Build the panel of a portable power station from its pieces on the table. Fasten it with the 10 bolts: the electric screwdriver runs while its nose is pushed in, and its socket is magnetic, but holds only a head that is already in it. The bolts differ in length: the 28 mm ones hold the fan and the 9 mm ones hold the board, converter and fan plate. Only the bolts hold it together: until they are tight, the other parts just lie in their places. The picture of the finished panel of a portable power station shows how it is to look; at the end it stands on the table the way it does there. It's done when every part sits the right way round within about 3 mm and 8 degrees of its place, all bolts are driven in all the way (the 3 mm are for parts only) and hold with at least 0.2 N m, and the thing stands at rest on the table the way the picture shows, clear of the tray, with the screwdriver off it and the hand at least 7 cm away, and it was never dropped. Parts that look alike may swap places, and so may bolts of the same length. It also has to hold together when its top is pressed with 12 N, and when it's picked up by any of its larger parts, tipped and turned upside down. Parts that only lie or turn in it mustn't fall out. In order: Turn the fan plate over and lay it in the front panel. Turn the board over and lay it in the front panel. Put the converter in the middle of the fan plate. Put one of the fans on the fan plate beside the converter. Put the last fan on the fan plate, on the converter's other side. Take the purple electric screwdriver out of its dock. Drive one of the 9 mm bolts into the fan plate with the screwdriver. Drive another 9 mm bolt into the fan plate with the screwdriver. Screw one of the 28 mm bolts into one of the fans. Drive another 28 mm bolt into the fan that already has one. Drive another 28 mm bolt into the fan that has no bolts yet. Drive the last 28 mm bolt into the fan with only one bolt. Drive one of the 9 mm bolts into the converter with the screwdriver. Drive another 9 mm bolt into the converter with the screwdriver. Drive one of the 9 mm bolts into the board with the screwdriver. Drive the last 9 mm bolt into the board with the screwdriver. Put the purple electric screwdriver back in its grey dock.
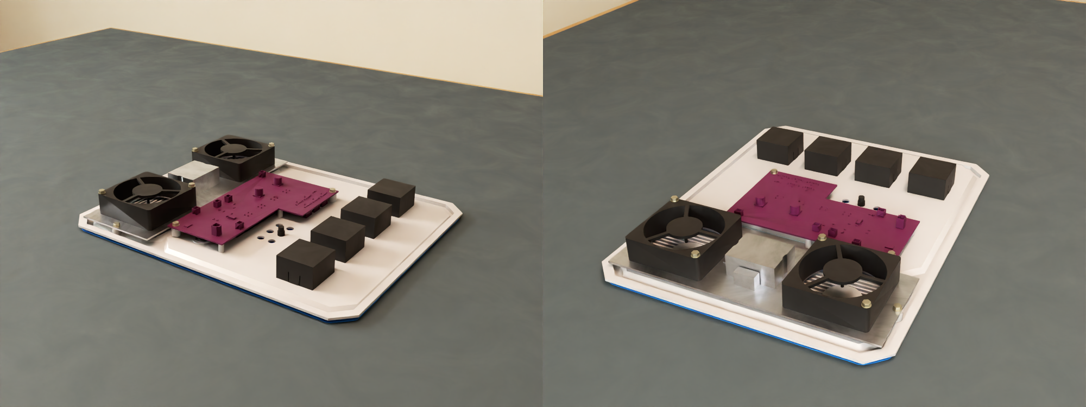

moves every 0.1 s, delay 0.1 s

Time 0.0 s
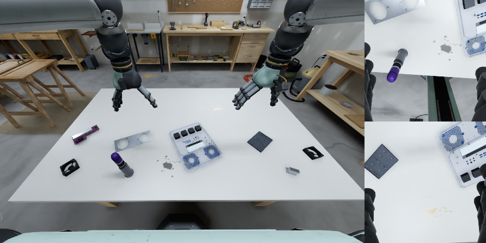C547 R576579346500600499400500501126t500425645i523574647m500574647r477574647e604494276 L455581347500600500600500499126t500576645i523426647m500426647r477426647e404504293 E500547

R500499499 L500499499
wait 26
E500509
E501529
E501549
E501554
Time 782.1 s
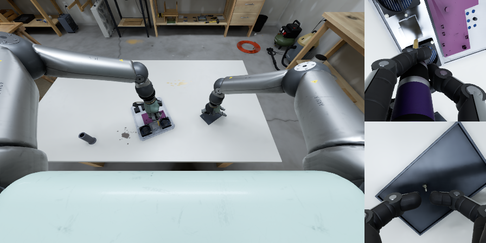C561 R552684367508598520599493492008t500486628i523598633m500512630r477603629e589566314 L464655348503600507502493600024t500508644i523498647m500467646r477510640e405544314 E500560

R500509498
R500506498500500500500 L501498499
R501504499t500502501m500498501 L501499500
Rt500504501m500496501 L499499499
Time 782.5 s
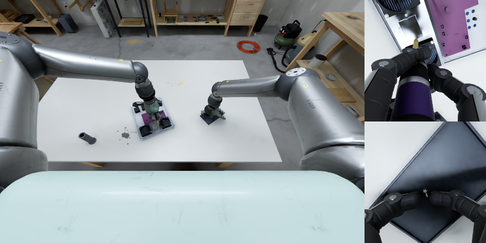C561 R552688366509598519599494488008t500487628i523598633m500512630r477603629e588568315 L464655348503600507502493600024t500508644i523498647m500467646r477510640e405544314 E500560

Rm500495500
Rt500503501m500495500 L501498498
Rt500503501m500495500 L502498499
Rt500503501 L500499500
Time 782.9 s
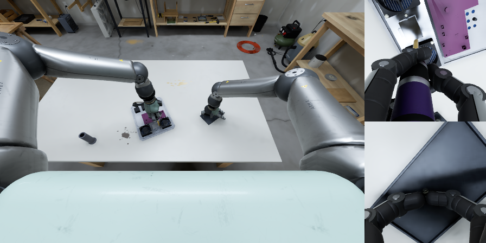C561 R552688367509598519599494488000t500491628i523598633m500507631r477603629e588568315 L464655348503600507502493600024t500508644i523498647m500467646r477510640e405544314 E500560

Rt500503501
Rt500500499i500504496m500497498r500499501 L500499498
Rt500501498i500502498m500494496r500495504 L501499497
R502499498t500503497i500498501m500491494r500494505 L501499500
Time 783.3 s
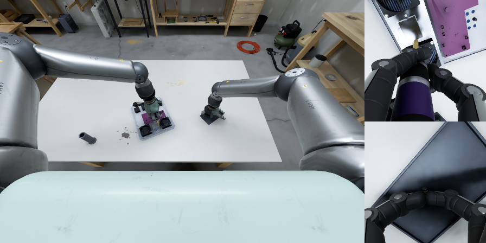C561 R552688367509598519599494488000t500491629i523598633m500506631r477602629e588568315 L464655348503600507502493600024t500508644i523498647m500467646r477510640e405544314 E500560

R501496498i500496503m500492496r500494505 L500498501
R500492499i500496503r500494505 L499498499
R500488500i500497502r500494505 L498499497
R501485499r500493505 L501499498
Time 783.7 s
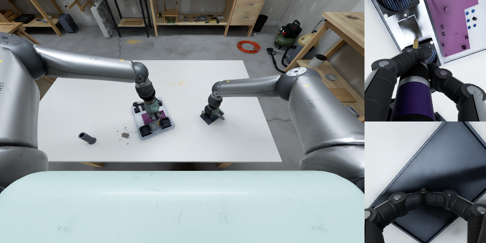C561 R552686366509598519599494488000t500491629i523590639m500505630r477595636e589566314 L463655348503600507502493600024t500508644i523498647m500467646r477510640e405544314 E500560

R500484499r500493504 L503499499
R500485499i500501499 L501499499
R500489499r500495503 L499499499
Rt500505497r500493504 L499500499
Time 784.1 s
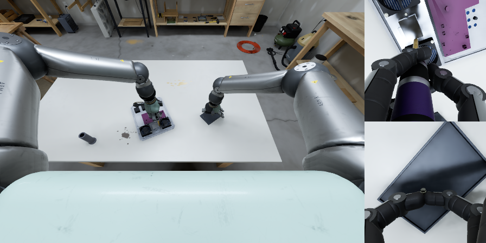C561 R552680366509598519599494488000t500491629i523585642m500505630r477587640e591563314 L464656348503600507502493600024t500508644i523498647m500467646r477510640e405545314 E500560

hold
hold
R500499499
Rr500498501
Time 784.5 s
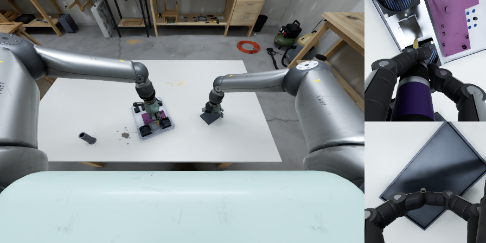C561 R552680367509598519599494488000t500491629i523584643m500505630r477579645e591562315 L464656348503600506502493600024t500508644i523498647m500467646r477510640e405545314 E500560

hold
Rm500494496
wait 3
L500497499
L500494499
L500488499
L500484499
L500484499
